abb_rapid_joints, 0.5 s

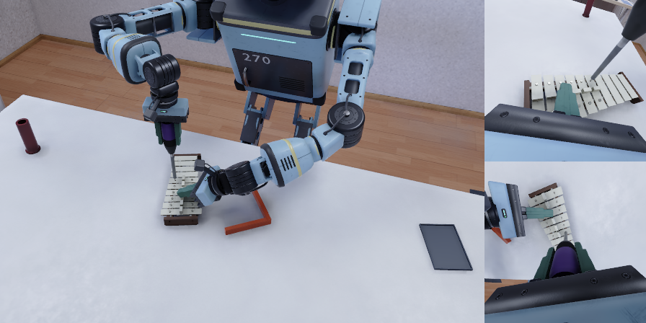R joints 122 36 -88 98 -89 92 -133, 532 -165 188, 5 1 -100, 26 -96 0, 37. L joints 99 10 -91 61 129 -39 111, 591 -111 56, 1 -84 -54, -100 -1 0, 0. Torso joints 382. Base. Camera 1372 341 965, -70 -25 -67, -33 94 0
T_ROB_R: MoveAbsJ [122.4,36.2,-87.5,98.4,-88.6,92.1,-133.1], vmax, fine, tool0;
T_ROB_R: g_MoveTo 37.0;
T_ROB_L: MoveAbsJ [99.4,10.3,-90.5,60.8,128.6,-39.1,111.3], vmax, fine, tool0;
T_ROB_L: g_MoveTo 0.0;
Set_torso [382.2];
Set_base [0.0,0.0,0.0];

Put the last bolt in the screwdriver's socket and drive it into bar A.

T_ROB_R: MoveAbsJ [122.0,36.1,-87.7,98.4,-88.9,91.8,-133.1], vmax, fine, tool0;
T_ROB_R: g_MoveTo 1.5;
T_ROB_L: MoveAbsJ [99.3,10.1,-90.9,60.4,128.4,-39.2,111.4], vmax, fine, tool0;
